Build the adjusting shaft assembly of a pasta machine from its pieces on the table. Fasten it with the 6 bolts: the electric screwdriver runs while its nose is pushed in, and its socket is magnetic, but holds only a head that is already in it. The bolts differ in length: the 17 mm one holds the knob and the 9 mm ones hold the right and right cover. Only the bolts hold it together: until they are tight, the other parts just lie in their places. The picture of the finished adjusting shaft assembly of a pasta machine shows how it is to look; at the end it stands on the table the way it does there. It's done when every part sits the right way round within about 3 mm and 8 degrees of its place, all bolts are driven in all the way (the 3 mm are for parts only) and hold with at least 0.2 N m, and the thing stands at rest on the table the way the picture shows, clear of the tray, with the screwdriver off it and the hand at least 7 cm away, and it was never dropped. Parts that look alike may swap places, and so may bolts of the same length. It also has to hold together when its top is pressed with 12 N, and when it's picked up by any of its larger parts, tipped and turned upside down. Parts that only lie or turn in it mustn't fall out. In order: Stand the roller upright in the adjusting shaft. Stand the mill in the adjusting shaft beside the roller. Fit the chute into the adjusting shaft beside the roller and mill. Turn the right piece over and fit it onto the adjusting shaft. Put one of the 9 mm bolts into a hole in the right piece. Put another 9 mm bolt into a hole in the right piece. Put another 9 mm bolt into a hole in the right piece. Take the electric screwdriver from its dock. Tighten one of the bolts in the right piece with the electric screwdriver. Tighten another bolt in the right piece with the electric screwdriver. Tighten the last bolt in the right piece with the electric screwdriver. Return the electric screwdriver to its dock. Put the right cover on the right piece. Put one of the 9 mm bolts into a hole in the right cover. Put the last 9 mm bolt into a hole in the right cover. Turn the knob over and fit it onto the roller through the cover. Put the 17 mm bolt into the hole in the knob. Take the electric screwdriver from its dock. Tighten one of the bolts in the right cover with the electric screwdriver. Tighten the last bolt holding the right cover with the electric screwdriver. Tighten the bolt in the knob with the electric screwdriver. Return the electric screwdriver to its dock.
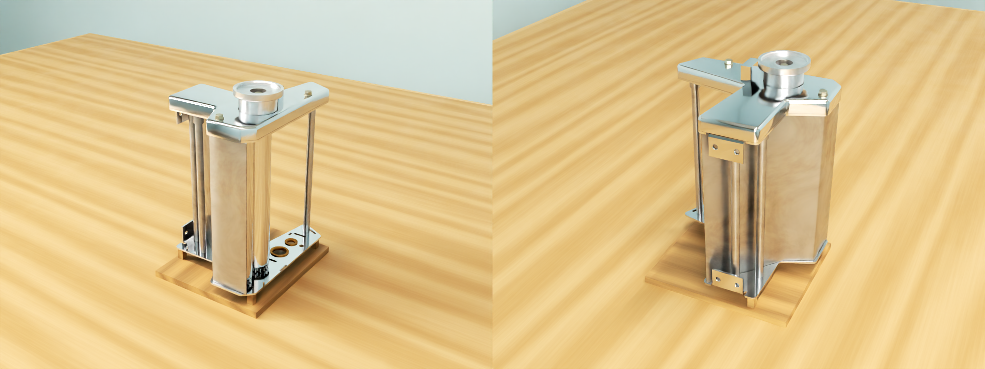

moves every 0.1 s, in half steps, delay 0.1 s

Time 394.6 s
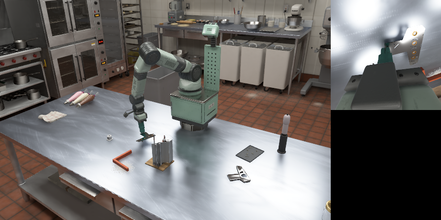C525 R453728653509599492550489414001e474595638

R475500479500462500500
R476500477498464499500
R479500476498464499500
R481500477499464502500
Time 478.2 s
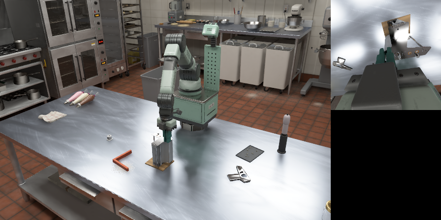C525 R495696571500600499423501564008e510579627

R500504500500506500500
R498504499
hold
hold
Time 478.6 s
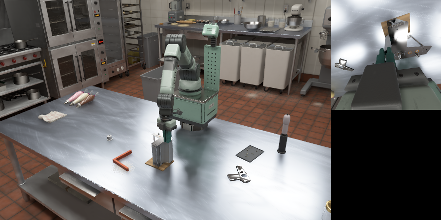C525 R495697571500600499425500567008e510580626

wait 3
R498502499498502499500
R497500501
hold
hold
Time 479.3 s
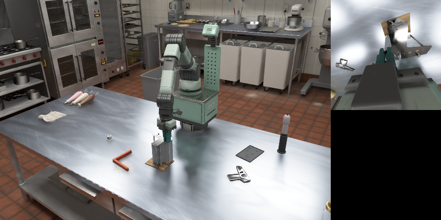C525 R494697571501600499426501567008e510579626

R500500500500498500500
R500502500500496500500
R500502500500494500500
R499500502500494500500
R499500502500496500500
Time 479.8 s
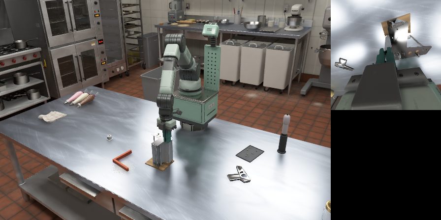C525 R495697571501600499424501565008e510579627

R500500500500496500500
R500502500499496502500
R500502500499496502500
R500500500500496500500
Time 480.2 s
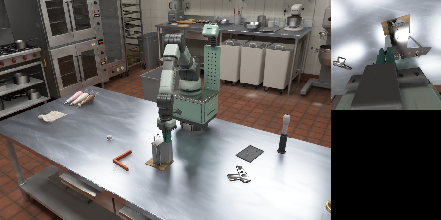C525 R494697571501600499423501563008e510579627

R500500500500496500500
hold
hold
hold
hold
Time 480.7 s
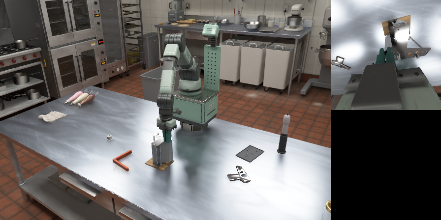C525 R494697571500600499421501561008e510579627

Re512500495
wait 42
R500502500
R502504501500498500500
R502506501
hold
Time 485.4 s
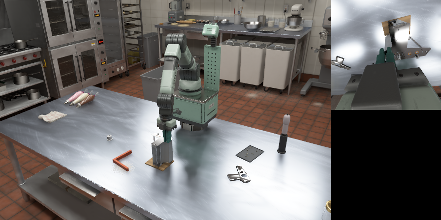C525 R495697571500600499421501561008e511579626

hold
R502506501
hold
R502508501500502500500
hold
R502506501
R500506500501502498500
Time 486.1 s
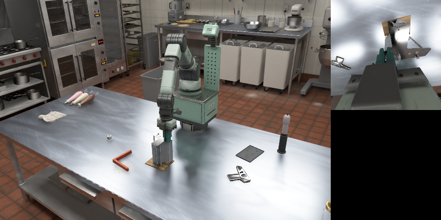C525 R495697571500600499421501561008e511579626

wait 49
R502504501
R502502501
R502500501
hold
hold
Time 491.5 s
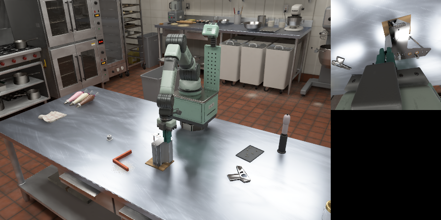C525 R495697571501600499422501562008e511579626

R500500500499500497500
hold
R500500500500500500500
hold
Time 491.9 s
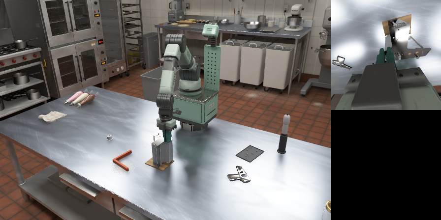C525 R495697571501600499422502562008e510579626

hold
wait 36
R500502500500500500515
R500502500500500500506
hold
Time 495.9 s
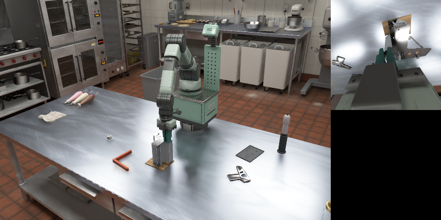C525 R495697571501600499422502562018e511580626

hold
R500498500
R500496500
R502490501
R503478502
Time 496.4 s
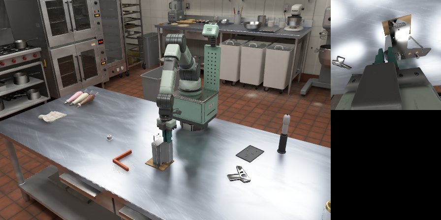C525 R495697571501600499422502562014e511579626

R509468505500504500497
R521470507501510498500
R538480510499518497500
R557496517499526497500
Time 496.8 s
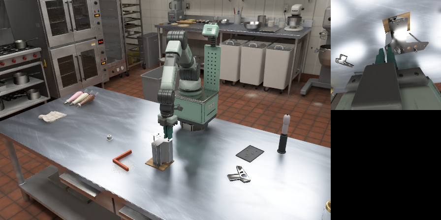C525 R497691572502600499424502565011e513576629

R568512523502532497500
R576520525502534497500
R577524523500534496500
R580526525500536496500
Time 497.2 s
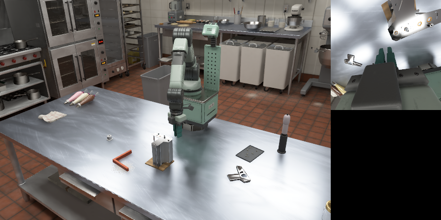C525 R511692577504600499440503580011e521573630

R580528525500536496500
R581528523500536496500
R581528523500536496500
R582528522500536496500
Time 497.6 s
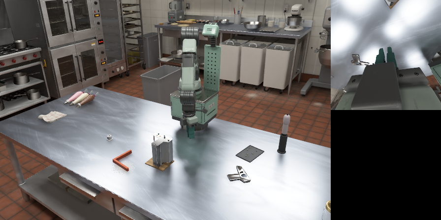C525 R529698582506600497464505593011e531572629

R581526519500538496500
R581524516500536496500
R583524515500536496500
R583526515500536496500
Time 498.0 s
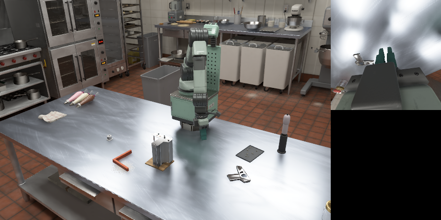C525 R546704586508600496491505600011e542574628

R582526517500536496500
R583526520500536496500
R583526524500536496500
R581526528500536496500
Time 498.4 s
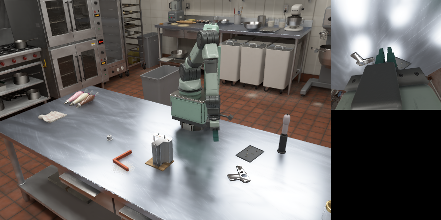C525 R565710590510599493519505598011e554577627

R580524530500536496500
R580526534501536494500
R577524535500536496500
R578526533500536496500
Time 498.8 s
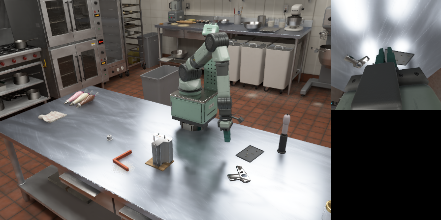C525 R582716597511599491546503589011e566581628

R575526529500534496500
R567522524500530496500
R558518519499526497500
R541514512499520497500
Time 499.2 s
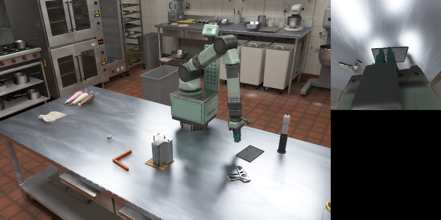C525 R598721604511599489567501574011e579585632

R526508508499510497500
R511502504501504498500
R502500501500502500500
hold
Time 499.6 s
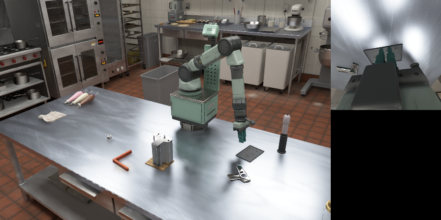C525 R604723606511599487574500567011e584588634

R500500500
hold
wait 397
R501500498500496500500
R504500498501490498500
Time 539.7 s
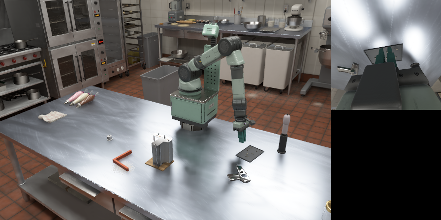C525 R604723606511599487574500567011e584588634

R506500497501482498500
R507498495503476499500
R510498494503470499500
R511500493501466498500
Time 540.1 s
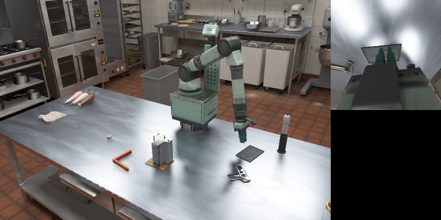C525 R606723605514599490565499576011e583588633

R511500493501464498500
R513500494503464499500
R514498492503464499500
R511498493500466500500
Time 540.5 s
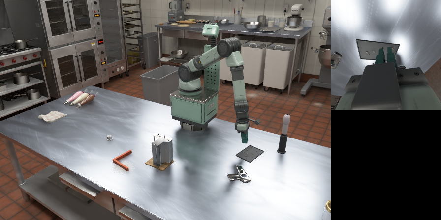C525 R608723603516599495543497590011e582589631

R511498493500464500500
R511500493502464501500
R509500492501464503500
R511500493498464503500
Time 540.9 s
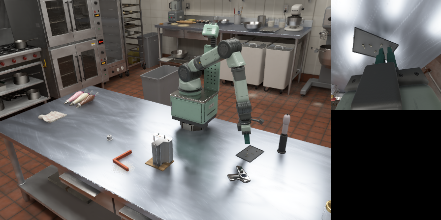C525 R611723602517599501517497599011e583591631

R511498493498464503500
R509498492498464503500
R510500490497466505500
R510502490497464505500
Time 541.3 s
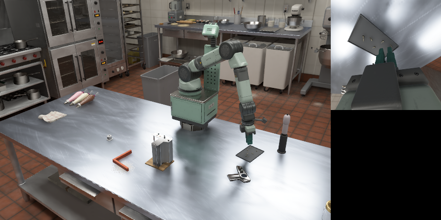C525 R613722600513599503489498599011e585592631

R510500490496464507500
R510498487496466507500
R510498490496466507500
R509500489493466508500
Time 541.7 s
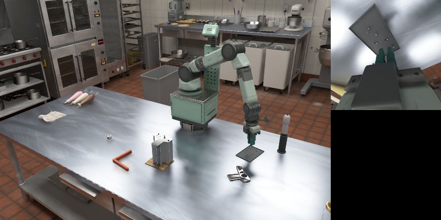C525 R615722598508600504463499593011e589595633

R510500490493466508500
R511500488492466509500
R511498485491466508500
R510498487490468510500
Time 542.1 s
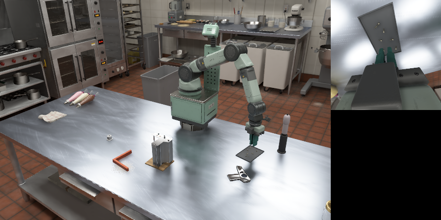C525 R617722595501600500440501580011e593597635

R510502487491470511500
R510504490491470511500
R508508491492476507500
R506512494493482505500
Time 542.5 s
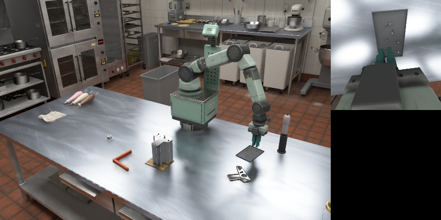C525 R620722592494600492423500564011e598599639

R502514497495490504500
R501512498
R501508498500498500500
hold
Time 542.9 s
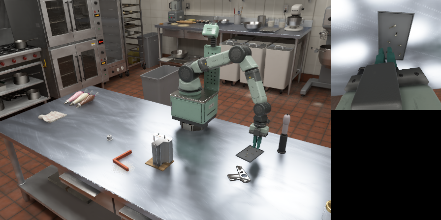C525 R620725591492599488417500556011e600601640

hold
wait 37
R502502501
R502508504500502500500
R501514505
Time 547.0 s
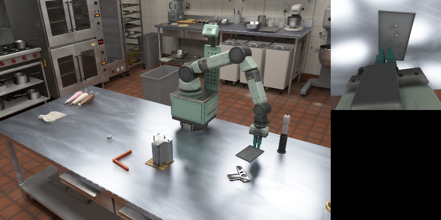C525 R621726591492599488417500556011e600602640

R501520505
R501522505500502500500
R501520505
R501514503
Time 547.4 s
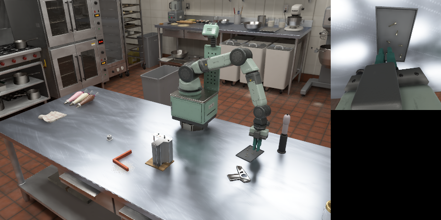C525 R621730593492599488418500557011e602605640

R502508501
R500504500
hold
hold
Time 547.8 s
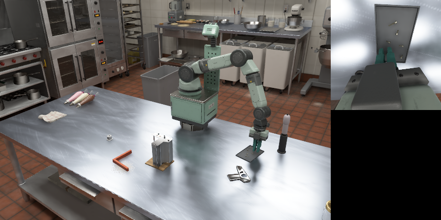C525 R621732593492599488418500557011e602606639

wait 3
R501502498
R501506498
R500508500
R500508500
R500508500
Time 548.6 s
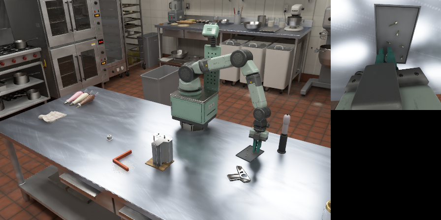C525 R621733593492599488418500557011e603607639

R500508500
R500506500
R500500500
hold
hold
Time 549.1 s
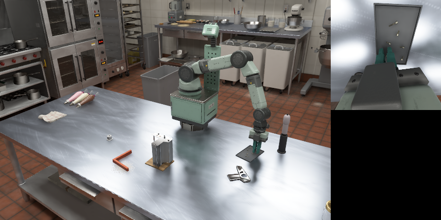C525 R621734593492599488418500557011e603608639

hold
hold
hold
hold
R500500500500500500489
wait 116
R500498500
R500492500
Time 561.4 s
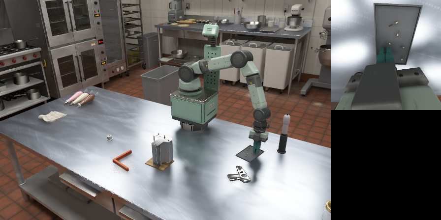C525 R621734593492599488418500557006e603608639

R498486499
R495476501504498500500
R487468502507494500500
R479462504514490499500
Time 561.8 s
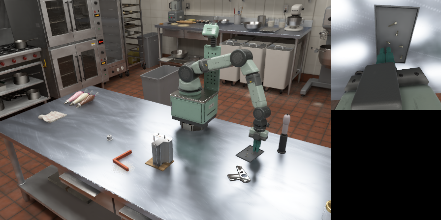C525 R621731593492599490418499557006e601605639

R469462505519486499500
R455462506525482496500
R442464508527478493500
R436466507528478488500
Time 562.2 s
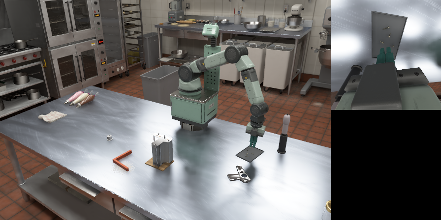C525 R614723594494600502412494547006e591598632

R431466509525478484500
R424466507523480481500
R423468506520480477500
R418468502517480475500
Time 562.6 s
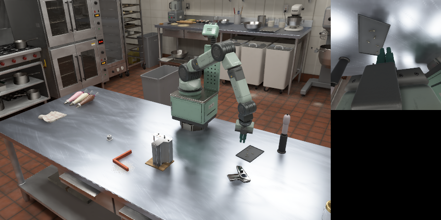C525 R599715596503598520405497531006e570591622

R415466500514482471500
R417466496511482469500
R418470490506484469500
R414470485502484469500
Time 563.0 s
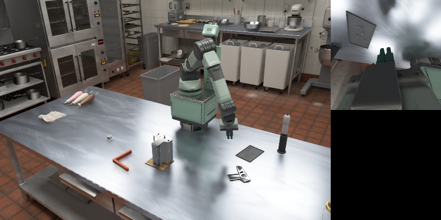C525 R581708596520593531403515518006e544587617

R417472485498486467500
R413472483497486466500
R413472483494488467500
R410474483489488466500
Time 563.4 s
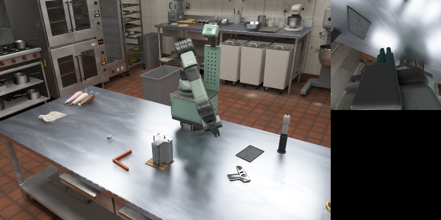C525 R562701592538586534408538507006e519587618

R413476487487490467500
R411476491486490469500
R413476494483492469500
R415478500480494470500
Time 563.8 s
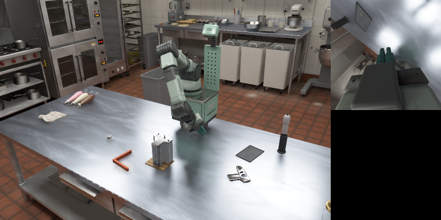C525 R543696589556577530420560495006e497590624

R418480502476494473500
R424482505475494474500
R426484508475496474500
R430484510473498475500
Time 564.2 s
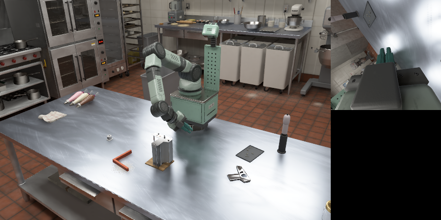C525 R525691589570568521435573480006e479594635

R431484511472498477500
R437484513471498479500
R439486514469500482500
R448490514468500484500
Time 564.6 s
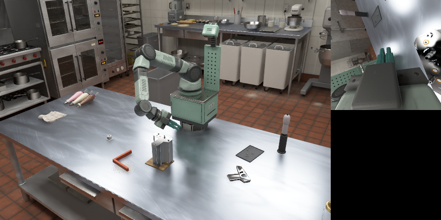C525 R510687592581558509449578463006e465599647

R448490514468500484500
R452490516468502484500
R456490512467504486500
R456492509465504489500
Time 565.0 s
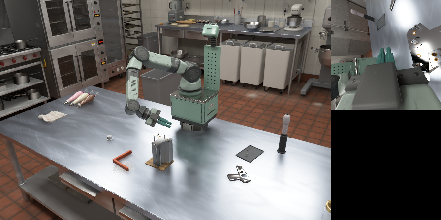C525 R499685595588548495458572444006e456604659

R459494504466504492500
R461494500464506491500
R463496500466506492500
R464496498465506494500
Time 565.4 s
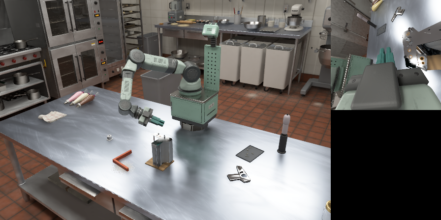C525 R489683596591537481461558428006e449612671

R467496497464508495500
R469498498464510498500
R471500498465508501500
R474502497465508501500
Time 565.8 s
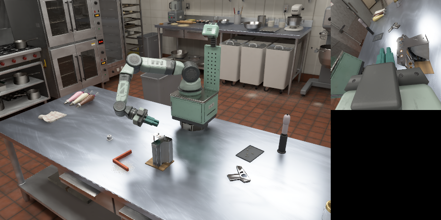C525 R482683595590527467458538417006e445621680

R477502496465510501500
R477504496467510502500
R481508496469510501500
R490514494476508502500
